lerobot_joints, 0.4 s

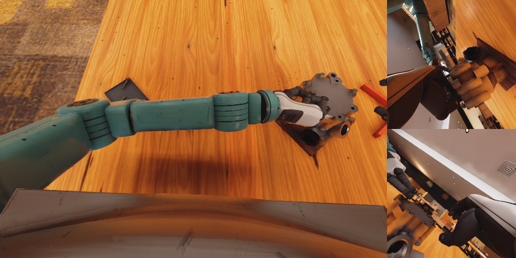R joints -20 21 50 127 104 -50 -56, 394 -395 172, 72 27 -64, 60 23 77, 48, tips 15 16 124, 21 78 125, 4 79 125. L joints 57 1 -82 99 9 -23 -40, 412 -258 150, 76 -61 -23, 60 79 -10, 0, tips 18 -38 106, 19 -52 108, 7 -45 63. Torso joints 233. Base. Head 3 66. Camera 158 3 503, 40 2 -92, 4 -100 0
{"right_j1.pos": -20.4, "right_j2.pos": 20.5, "right_j3.pos": 49.8, "right_j4.pos": 127.3, "right_j5.pos": 104.1, "right_j6.pos": -50.0, "right_j7.pos": -56.0, "right_grip.pos": 50, "right_thumb_x.pos": 15.0, "right_thumb_y.pos": 15.8, "right_thumb_z.pos": 124.1, "right_index_x.pos": 21.0, "right_index_y.pos": 78.3, "right_index_z.pos": 125.0, "right_middle_x.pos": 4.2, "right_middle_y.pos": 78.8, "right_middle_z.pos": 125.3, "left_j1.pos": 57.4, "left_j2.pos": 1.4, "left_j3.pos": -81.8, "left_j4.pos": 99.0, "left_j5.pos": 9.4, "left_j6.pos": -23.4, "left_j7.pos": -39.8, "left_grip.pos": 0, "left_thumb_x.pos": 17.8, "left_thumb_y.pos": -37.9, "left_thumb_z.pos": 106.1, "left_index_x.pos": 19.1, "left_index_y.pos": -52.5, "left_index_z.pos": 108.0, "left_middle_x.pos": 6.6, "left_middle_y.pos": -44.7, "left_middle_z.pos": 62.9, "t1.pos": 233.5, "forward.pos": 0.0, "left.pos": 0.0, "turn_left.pos": 0.0, "pan.pos": 2.5, "tilt.pos": 66.4}

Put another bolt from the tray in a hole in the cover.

{"right_j1.pos": -20.4, "right_j2.pos": 20.5, "right_j3.pos": 49.8, "right_j4.pos": 127.3, "right_j5.pos": 104.1, "right_j6.pos": -50.0, "right_j7.pos": -56.0, "right_grip.pos": 50, "right_thumb_x.pos": 15.0, "right_thumb_y.pos": 15.5, "right_thumb_z.pos": 124.1, "right_index_x.pos": 21.1, "right_index_y.pos": 78.5, "right_index_z.pos": 125.0, "right_middle_x.pos": 4.3, "right_middle_y.pos": 79.0, "right_middle_z.pos": 125.3, "left_j1.pos": 57.1, "left_j2.pos": 1.3, "left_j3.pos": -81.8, "left_j4.pos": 98.8, "left_j5.pos": 9.3, "left_j6.pos": -23.2, "left_j7.pos": -39.8, "left_grip.pos": 0, "left_thumb_x.pos": 17.7, "left_thumb_y.pos": -36.9, "left_thumb_z.pos": 106.1, "left_index_x.pos": 19.0, "left_index_y.pos": -53.5, "left_index_z.pos": 108.0, "left_middle_x.pos": 6.6, "left_middle_y.pos": -44.7, "left_middle_z.pos": 62.7, "t1.pos": 233.5, "forward.pos": 0.0, "left.pos": -0.2, "turn_left.pos": 0.0, "pan.pos": 2.5, "tilt.pos": 66.4}
